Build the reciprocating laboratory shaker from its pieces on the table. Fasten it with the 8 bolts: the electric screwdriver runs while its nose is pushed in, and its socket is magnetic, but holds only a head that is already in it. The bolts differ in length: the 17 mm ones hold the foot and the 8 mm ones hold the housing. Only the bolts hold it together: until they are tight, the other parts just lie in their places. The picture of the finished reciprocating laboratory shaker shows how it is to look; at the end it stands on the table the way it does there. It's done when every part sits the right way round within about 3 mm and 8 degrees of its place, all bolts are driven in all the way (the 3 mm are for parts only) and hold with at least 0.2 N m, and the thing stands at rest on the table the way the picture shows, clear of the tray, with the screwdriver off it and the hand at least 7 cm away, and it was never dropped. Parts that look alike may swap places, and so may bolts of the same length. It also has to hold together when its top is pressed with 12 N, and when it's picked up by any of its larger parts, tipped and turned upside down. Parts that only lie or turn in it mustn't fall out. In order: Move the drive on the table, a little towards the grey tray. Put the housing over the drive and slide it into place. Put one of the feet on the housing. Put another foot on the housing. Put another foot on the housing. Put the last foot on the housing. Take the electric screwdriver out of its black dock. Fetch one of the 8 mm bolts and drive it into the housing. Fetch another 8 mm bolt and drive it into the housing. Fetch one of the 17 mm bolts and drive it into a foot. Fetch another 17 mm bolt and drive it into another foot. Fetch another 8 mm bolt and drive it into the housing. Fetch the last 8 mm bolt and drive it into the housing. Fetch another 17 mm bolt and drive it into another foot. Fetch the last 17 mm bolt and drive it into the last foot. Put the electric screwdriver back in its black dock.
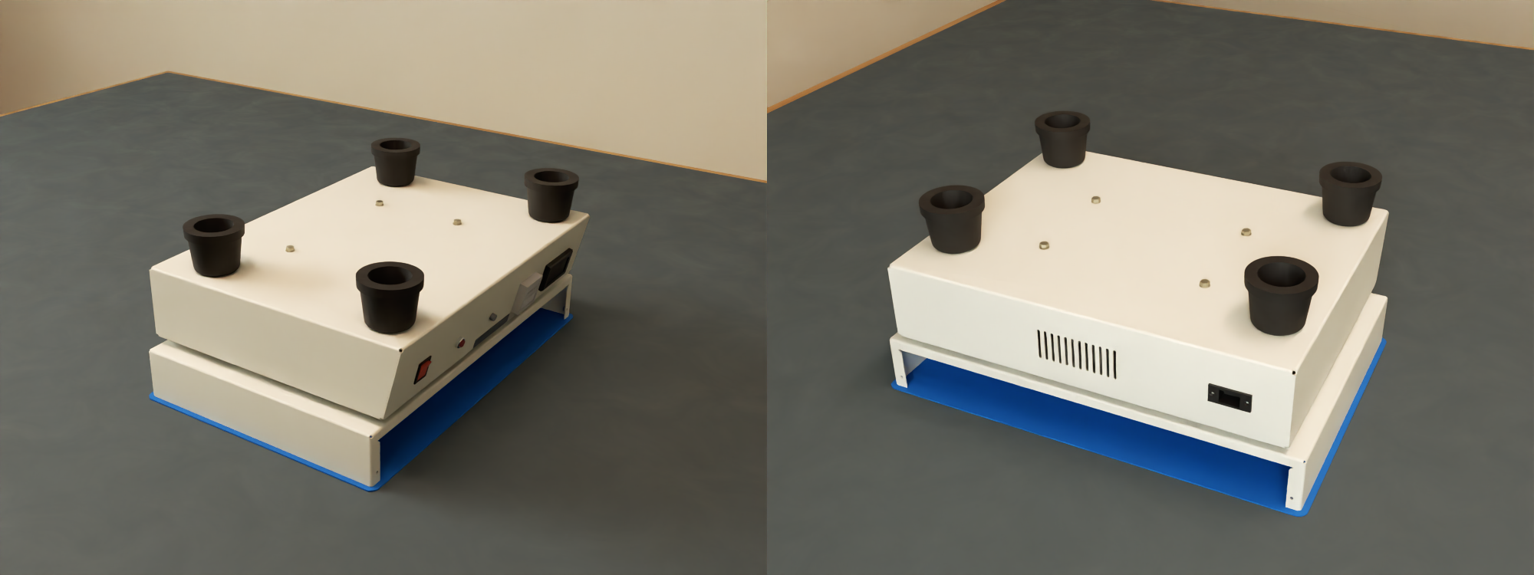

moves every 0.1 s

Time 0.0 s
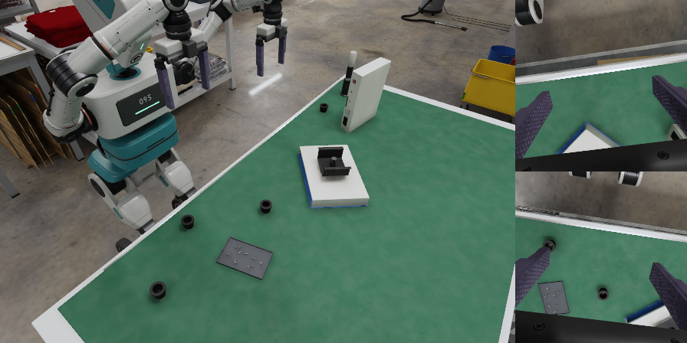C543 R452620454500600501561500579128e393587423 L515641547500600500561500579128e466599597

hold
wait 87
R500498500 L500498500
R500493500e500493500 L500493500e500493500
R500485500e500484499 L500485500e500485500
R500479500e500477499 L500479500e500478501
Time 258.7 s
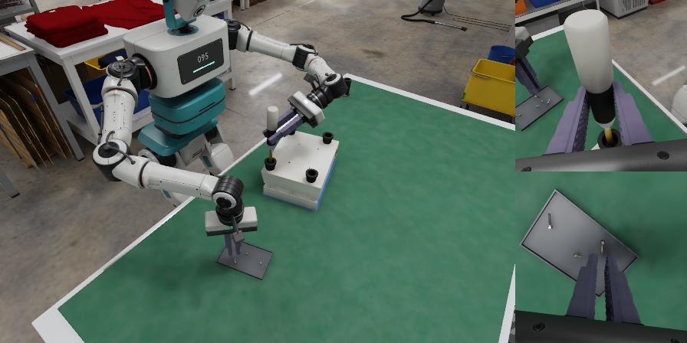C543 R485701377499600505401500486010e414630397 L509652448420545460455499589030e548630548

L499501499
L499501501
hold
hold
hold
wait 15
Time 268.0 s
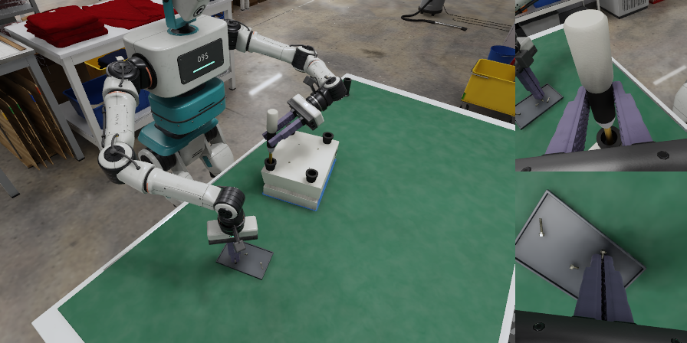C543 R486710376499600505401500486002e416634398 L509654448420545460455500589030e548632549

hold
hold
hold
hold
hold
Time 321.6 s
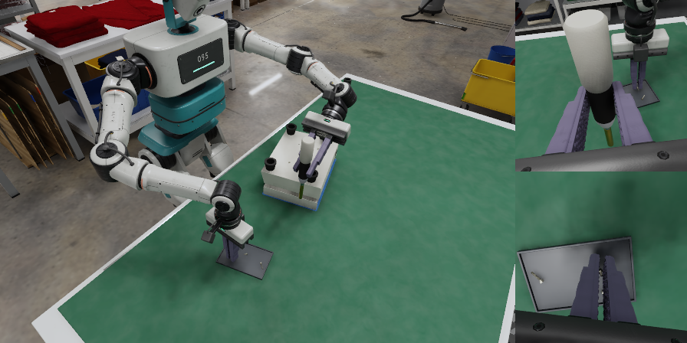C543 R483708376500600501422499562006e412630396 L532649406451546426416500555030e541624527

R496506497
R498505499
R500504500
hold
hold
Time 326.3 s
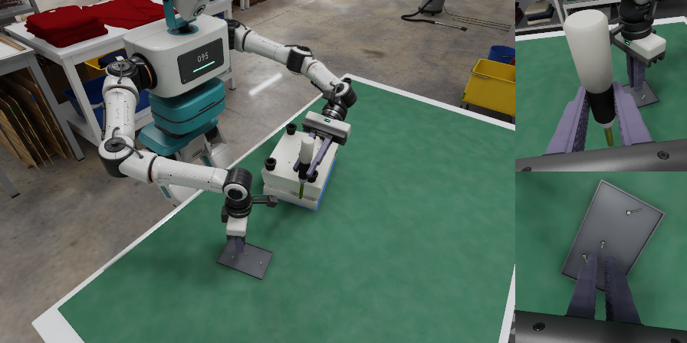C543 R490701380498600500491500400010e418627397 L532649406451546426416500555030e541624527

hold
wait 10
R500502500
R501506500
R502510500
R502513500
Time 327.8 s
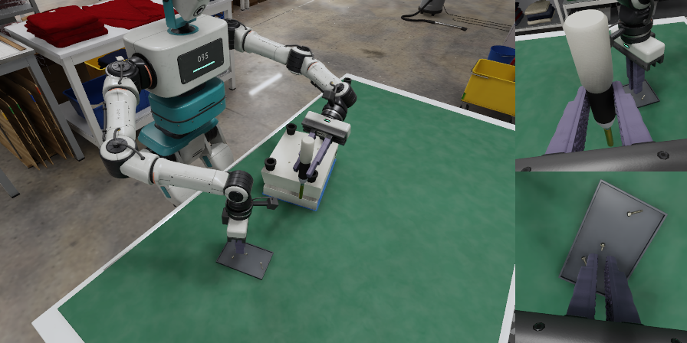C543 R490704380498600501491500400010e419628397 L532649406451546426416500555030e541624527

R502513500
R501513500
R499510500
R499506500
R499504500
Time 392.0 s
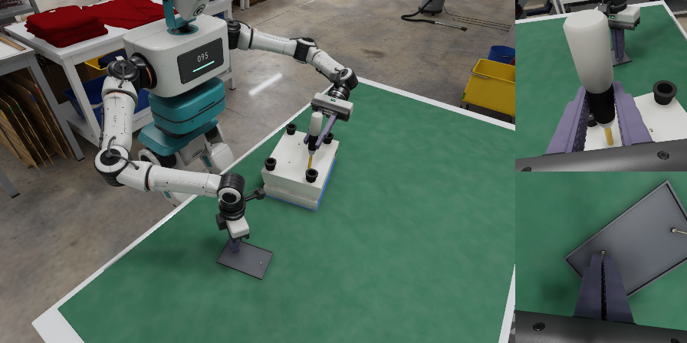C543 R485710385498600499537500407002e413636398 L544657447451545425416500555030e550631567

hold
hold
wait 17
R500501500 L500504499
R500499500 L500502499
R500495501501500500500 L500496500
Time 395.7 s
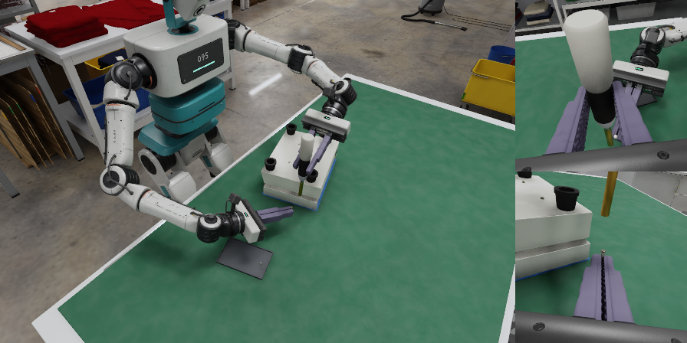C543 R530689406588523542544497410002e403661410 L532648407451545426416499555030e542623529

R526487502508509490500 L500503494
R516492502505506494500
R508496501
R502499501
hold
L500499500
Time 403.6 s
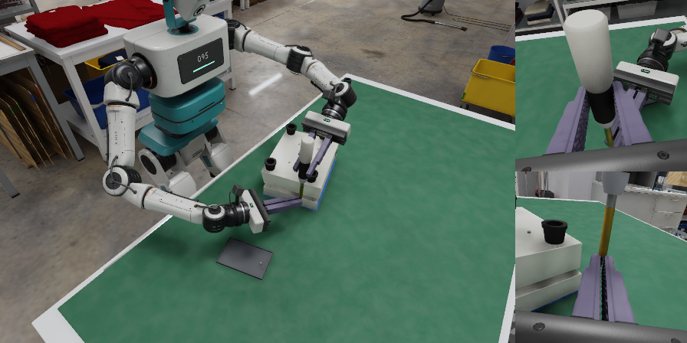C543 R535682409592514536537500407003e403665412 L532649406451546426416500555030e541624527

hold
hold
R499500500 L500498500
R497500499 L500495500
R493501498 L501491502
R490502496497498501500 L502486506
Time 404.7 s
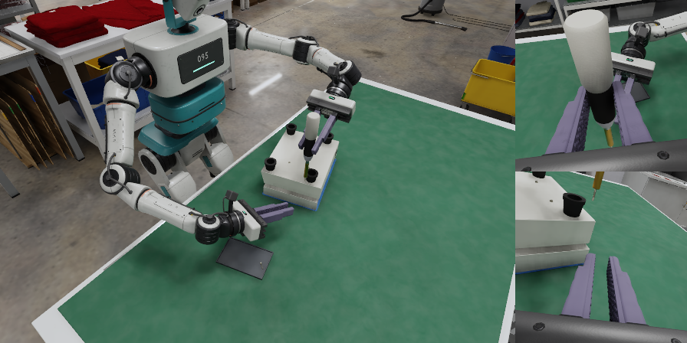C543 R526685404581530550556482419016e407657407 L537637420451546426416500555030e548619541

R488510486478479507497 L520491546
R487510485477479508500 L521495546500503500500
R487510484477479508500 L522498546500504500500
R487510483477479507500 L522500546500504501500
R487509482477479507500 L521503546500504501500
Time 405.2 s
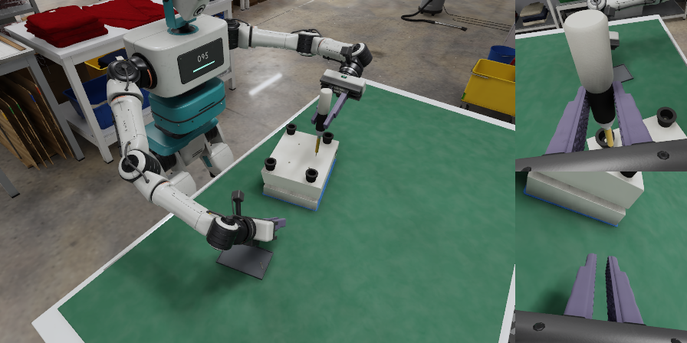C543 R519691395553562558585465461013e426642403 L548635445448546428419500559030e552620560

R487509481477479507500 L520504546500504500500
R487509481477479508500 L520505547500504500500e500500527
R487509481477479508500 L520506547500504500500
R488509480477479507503 L519508547500504500500
R488508478478479507500 L517509545500504500500
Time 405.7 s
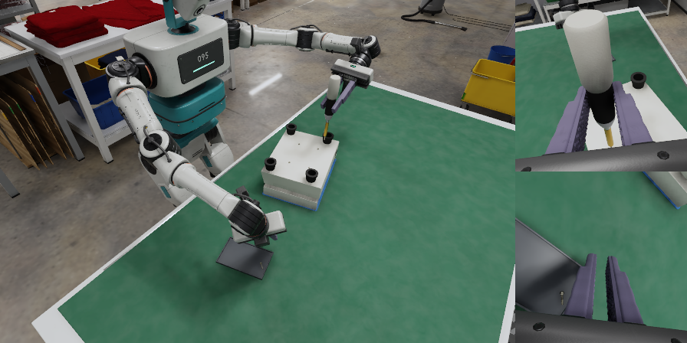C543 R512696384522589539595471513013e441629407 L559638471443546432423500564030e551622575

R488507478478479507500 L515508540500504500500
R489506479478480506500 L512507534500504500500
R490506480480483505497 L508505524
R492504484484486505500 L504503514501502500500
R495503489489490504500 L502502506
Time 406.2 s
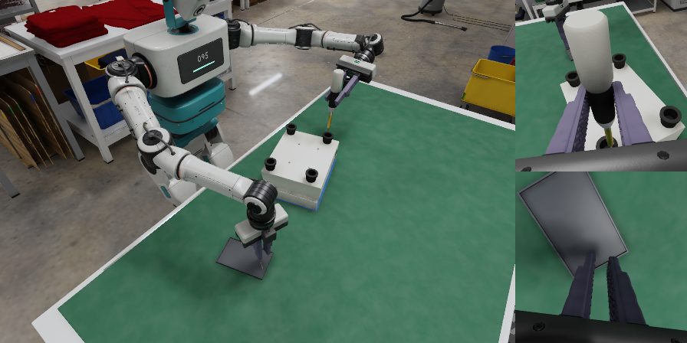C543 R506699373502600507585495553016e439627405 L565642488439546435427500568030e551622580

R497502494494493502509
hold
R499500499499500500500
R500500500500500500497
R500500500500500500500
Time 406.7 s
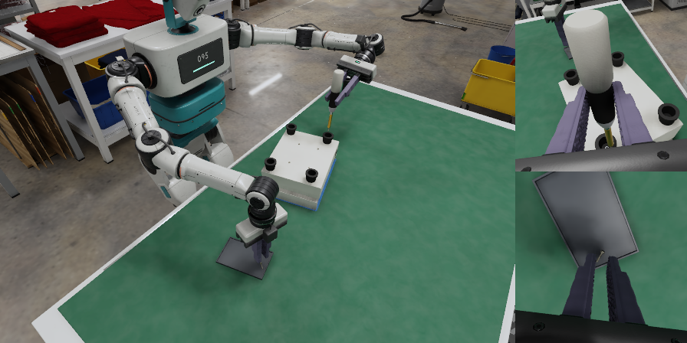C543 R505700371500600501581500558015e438627405 L565642488439546436427499569030e551622580

hold
hold
hold
hold
hold
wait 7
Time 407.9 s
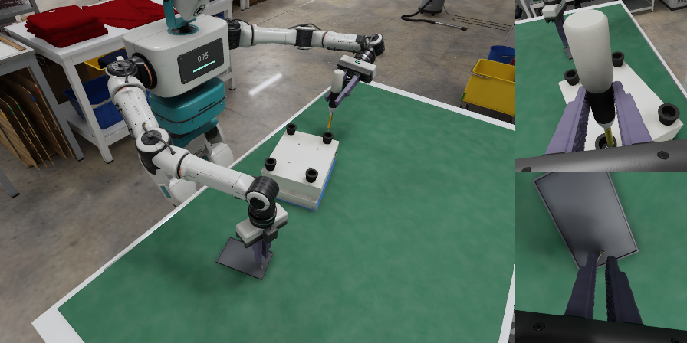C543 R505700371500600501581500558012e438627405 L565642488439546436427499569030e551622580

hold
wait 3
L499499497
L499501493
L499504491
L500507491
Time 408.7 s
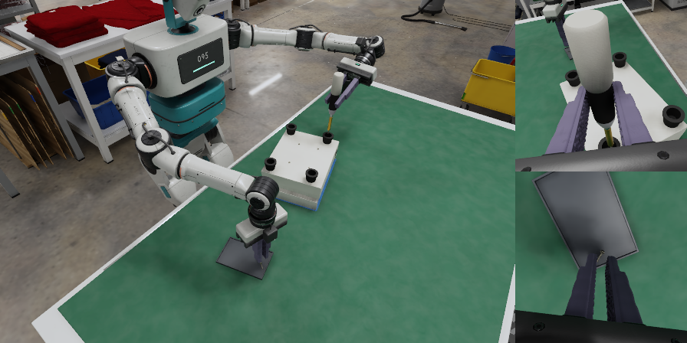C543 R505700371500600501581500558012e438627405 L565643485439546436427499569030e551623578

L500510495
L500512498
L500510500
L500506501
R500500500 L500504501
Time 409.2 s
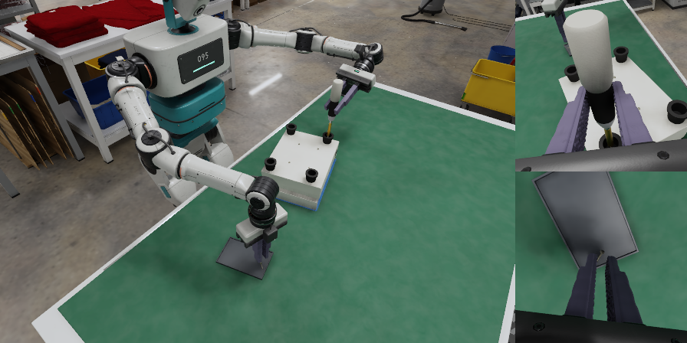C543 R505700371500600501581500558012e438627405 L565649484439546436427500569030e551625577

L500503500
L500502500
L499502500
hold
hold
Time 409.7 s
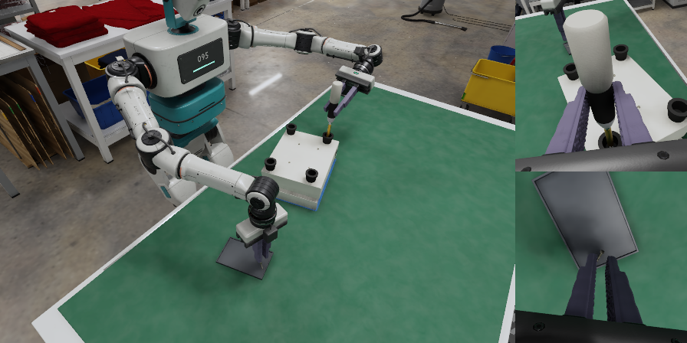C543 R505700371500600501581500558012e438627405 L565650484439546436427499569030e551626577

hold
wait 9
L500500500
L500502500
L499504501
L499504501
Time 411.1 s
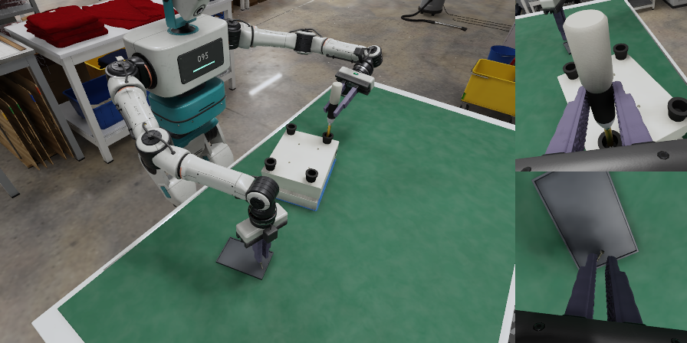C543 R505700371500600501581500558012e438627405 L565651484439546436427499569030e550626578

L499503501
L499502500
hold
L500502500500500501500
hold
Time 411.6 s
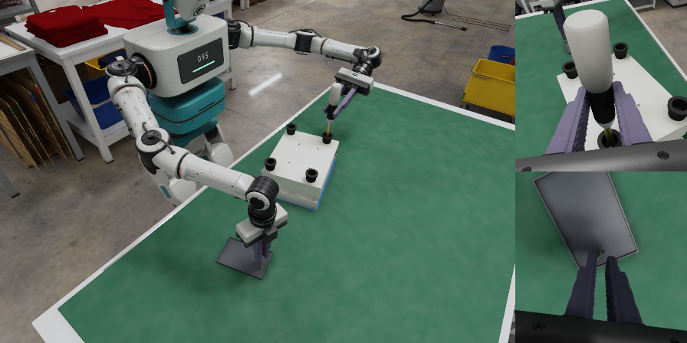C543 R505700371500600501581499558012e438627405 L564652484439546435427500568030e550627578

hold
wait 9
L500501499
L501499499
L501499499
hold
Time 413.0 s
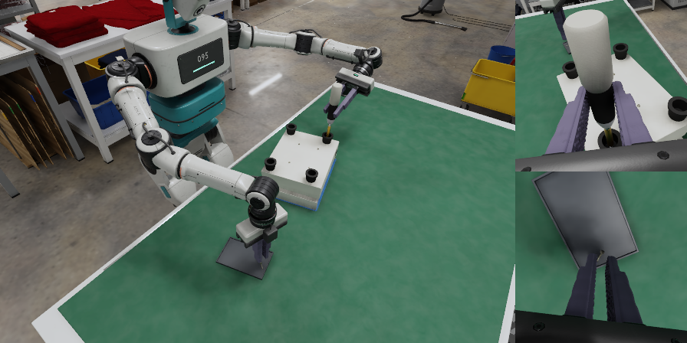C543 R505700371500600501581500558012e438627405 L565652484439546436427499569030e550627577

L501500499
hold
hold
L499500499
L499500500
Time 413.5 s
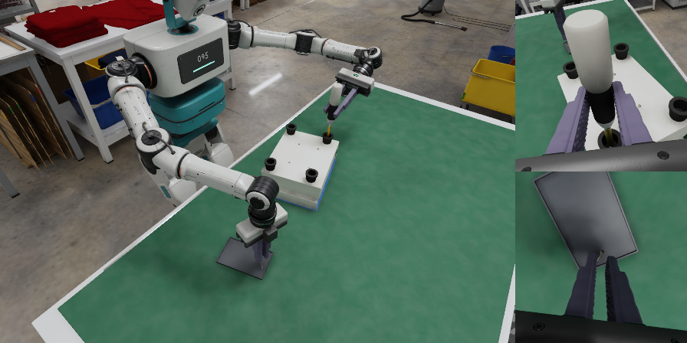C543 R505700371500600501581499558012e438627405 L565652483439546436427499569030e551627577

L499500502
L500500502
L502500501
hold
L501500498
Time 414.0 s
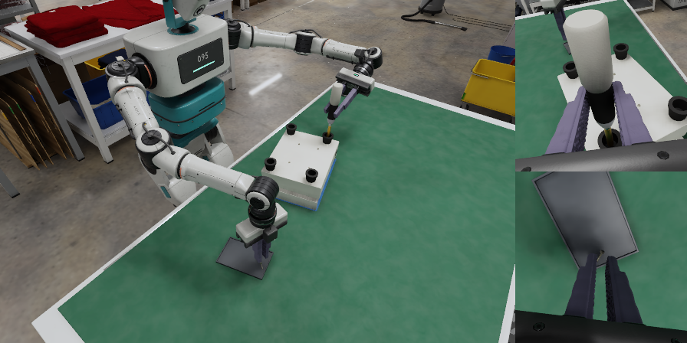C543 R505700371500600501581499558012e438627405 L565652484439545435427499569030e550627577

hold
L499501500
hold
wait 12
L500500500
L500499500
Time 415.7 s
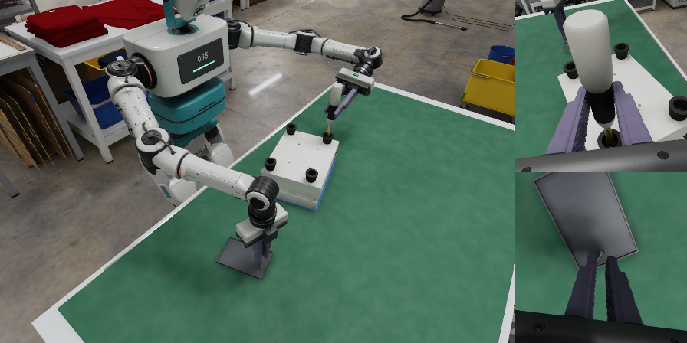C543 R505700371500600501581499558012e438627405 L565652484439546435427499568030e550627577

hold
L500500500
hold
L501500499
L500500499
L498500500
L498500501
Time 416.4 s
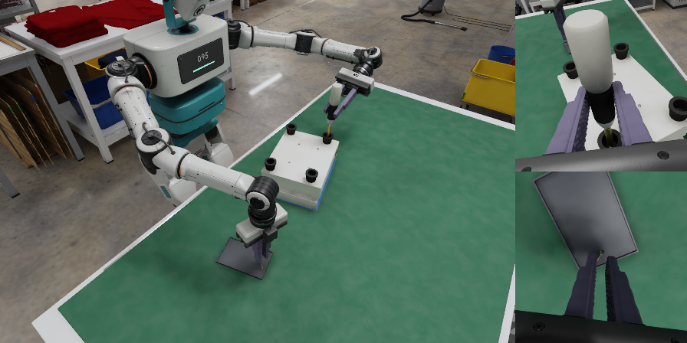C543 R505700371500600501581499558012e438627405 L565652484439546435427499569030e551627577

L499500502
L501500502
L502500501
hold
L501500498
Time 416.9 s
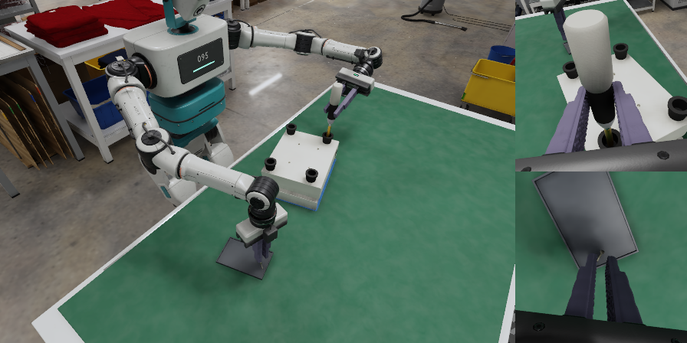C543 R505700371500600501581499558012e438627405 L565652484439545435427499569030e550627577

L500501498
L499501500
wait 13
L500500500
L500499500
hold
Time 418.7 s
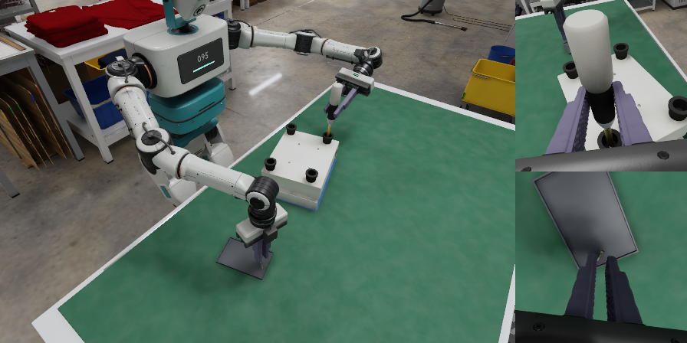C543 R505700371500600501581499558012e438627405 L565652484439546435427499568030e550627577

L500500500
hold
L501500499
L500500499
L498500499
L498500501
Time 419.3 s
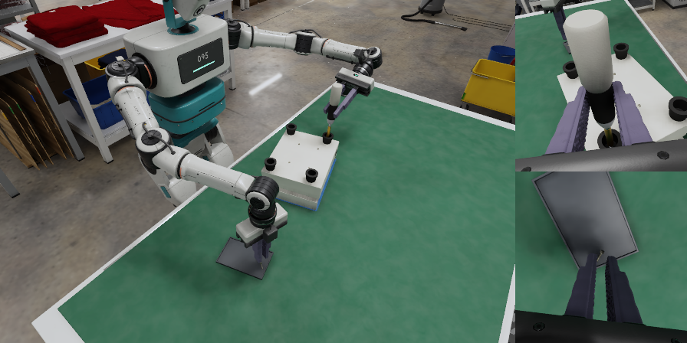C543 R505700371500600501581499558012e438627405 L565652484439546436427499569030e550627577

L499500502
L501500502
L502500501
L502500499
L501501498
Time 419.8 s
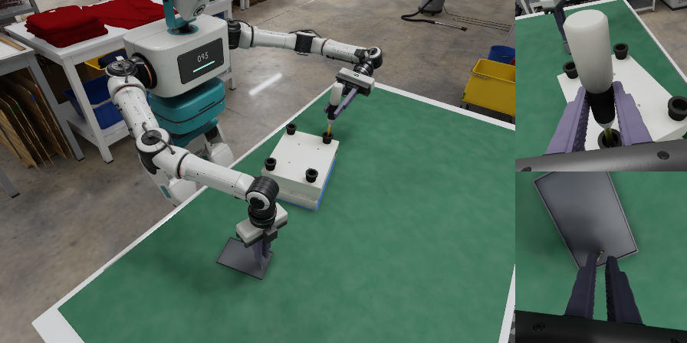C543 R505700371500600501581499558012e438627405 L565652484439546436427499569030e550627577

hold
L499501500
Le500497504
hold
L500501500
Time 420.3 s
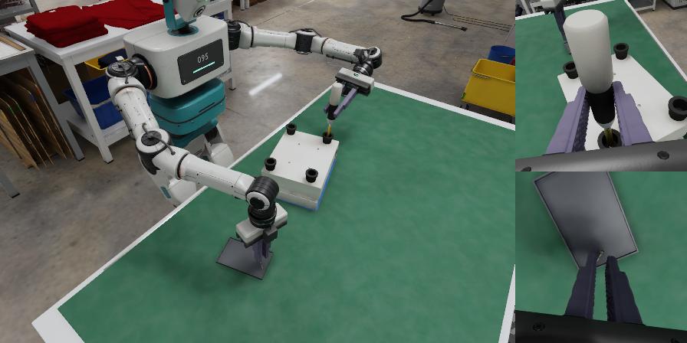C543 R505700371500600501581499558012e438627405 L565652484439546435427499568030e551626578

hold
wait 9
L500499500
L501498500
L501499500
L500500499
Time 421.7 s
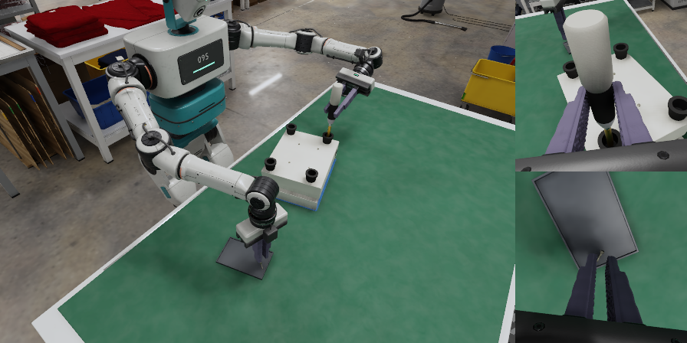C543 R505700371500600501581500558012e438627405 L565652484439546436427499569030e551626577

L500500499
L501500499
L500500499
L498500500
L498500501
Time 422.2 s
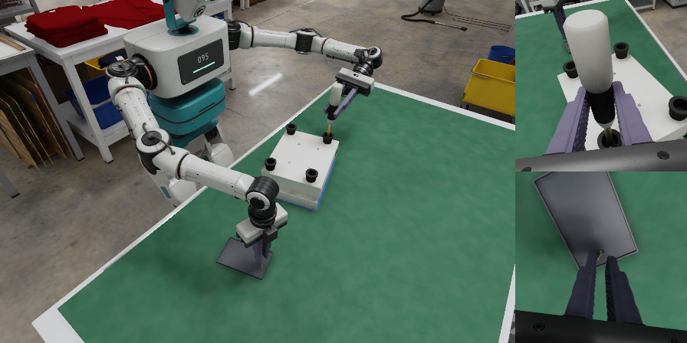C543 R505700371500600501581499558012e438627405 L565652484439546436427499568030e551626577

L500500502
L501500502
L502500501
L502500499
L501500498
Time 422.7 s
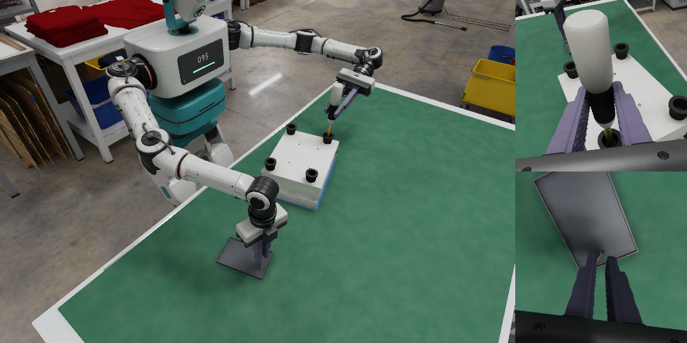C543 R505700371500600501581499558012e438627405 L565652484439545435427499569030e551626577

L499500499
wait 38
L500501500
hold
L500503500
L500504500
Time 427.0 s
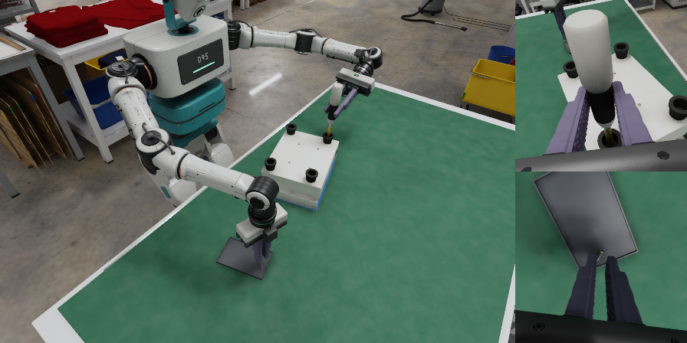C543 R505700371500600501581499558012e438627405 L565652484439546435427499569030e551626577

L500505500
L500506500
hold
L500505500
hold
